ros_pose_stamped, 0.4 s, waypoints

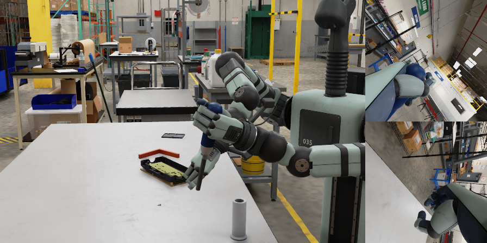R 601 -52 183, 26 -48 -83, 85 53 -4, 6, tips 14 26 90, 15 53 92, 6 37 62, -8 34 55. L 692 64 421, 39 -81 43, -87 -47 -11, 0, tips 30 -53 87, 17 -30 65, 5 -27 63, -7 -23 60. Base. Camera 1279 765 589, -61 -76 -22, -78 62 -1
right_pose: {position: {x: 0.6007, y: -0.0516, z: 0.1828}, orientation: {x: 0.460, y: 0.840, z: -0.155, w: 0.242}}
right_gripper: {position: 0.0060}
right_thumb: {thumb_x: 0.0142, thumb_y: 0.0260, thumb_z: 0.0903}
right_index: {index_x: 0.0148, index_y: 0.0526, index_z: 0.0916}
right_middle: {middle_x: 0.0056, middle_y: 0.0367, middle_z: 0.0619}
right_ring: {ring_x: -0.0084, ring_y: 0.0338, ring_z: 0.0553}
left_pose: {position: {x: 0.6920, y: 0.0642, z: 0.4212}, orientation: {x: 0.432, y: -0.313, z: 0.742, w: 0.407}}
left_gripper: {position: 0.0000}
left_thumb: {thumb_x: 0.0305, thumb_y: -0.0529, thumb_z: 0.0868}
left_index: {index_x: 0.0167, index_y: -0.0296, index_z: 0.0654}
left_middle: {middle_x: 0.0046, middle_y: -0.0270, middle_z: 0.0630}
left_ring: {ring_x: -0.0074, ring_y: -0.0231, ring_z: 0.0595}
base: {forward: 0.0000, left: 0.0000, turn_left: 0.000}

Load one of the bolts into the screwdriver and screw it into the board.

right_pose: {position: {x: 0.5887, y: -0.0842, z: 0.1717}, orientation: {x: 0.612, y: 0.778, z: -0.073, w: 0.119}}
right_thumb: {thumb_x: 0.0142, thumb_y: 0.0258, thumb_z: 0.0904}
right_index: {index_x: 0.0142, index_y: 0.0525, index_z: 0.0915}
right_middle: {middle_x: 0.0056, middle_y: 0.0367, middle_z: 0.0620}
right_ring: {ring_x: -0.0084, ring_y: 0.0338, ring_z: 0.0554}
left_pose: {position: {x: 0.6920, y: 0.0639, z: 0.4216}, orientation: {x: 0.433, y: -0.314, z: 0.741, w: 0.406}}
left_thumb: {thumb_x: 0.0275, thumb_y: -0.0630, thumb_z: 0.0806}
left_index: {index_x: 0.0168, index_y: -0.0367, index_z: 0.0426}
left_middle: {middle_x: 0.0053, middle_y: -0.0356, middle_z: 0.0410}
left_ring: {ring_x: -0.0079, ring_y: -0.0361, ring_z: 0.0395}
base: {forward: -0.0001, left: 0.0000, turn_left: 0.000}
